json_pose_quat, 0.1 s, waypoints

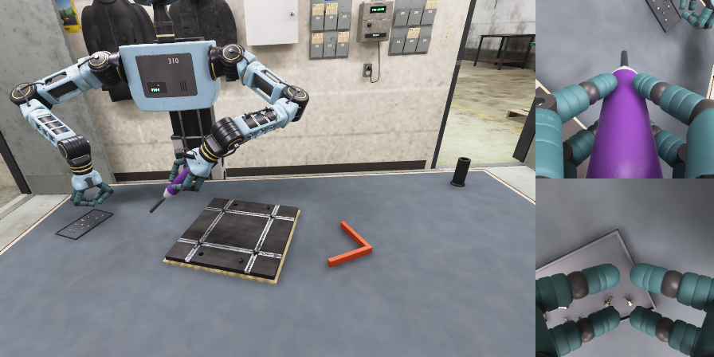R 332 -268 36, -3 -3 -100, -71 71 0, 6, tips 19 -11 109, 19 11 109, -19 11 109, -19 -11 109. L 444 90 169, -7 -74 -67, -76 -39 51, 10, tips 19 13 129, 19 -13 129, -19 -11 129, -19 11 129. Base. Camera 1162 385 548, -89 -4 -46, -2 100 -5
{"right": {"position": [0.332, -0.268, 0.036], "rotation": [0.020, 0.384, -0.923, 0.009], "gripper": 0.006, "thumb": [0.019, -0.011, 0.109], "index": [0.019, 0.011, 0.109], "middle": [-0.019, 0.011, 0.109], "ring": [-0.019, -0.011, 0.109]}, "left": {"position": [0.444, 0.090, 0.169], "rotation": [0.380, 0.823, -0.399, 0.143], "gripper": 0.010, "thumb": [0.019, 0.013, 0.129], "index": [0.019, -0.013, 0.129], "middle": [-0.019, -0.011, 0.129], "ring": [-0.019, 0.011, 0.129]}, "base": [0.000, 0.000, 0.000]}

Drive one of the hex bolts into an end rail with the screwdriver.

{"right": {"position": [0.321, -0.266, 0.034], "rotation": [0.027, 0.174, -0.984, 0.004], "thumb": [0.019, -0.010, 0.108]}, "left": {"position": [0.507, 0.201, 0.211], "rotation": [0.209, 0.822, -0.519, 0.102], "gripper": 0.000, "thumb": [0.017, 0.001, 0.124], "index": [0.025, 0.005, 0.119], "middle": [-0.013, 0.003, 0.122], "ring": [-0.013, -0.002, 0.122]}, "base": [0.000, -0.001, 0.000]}
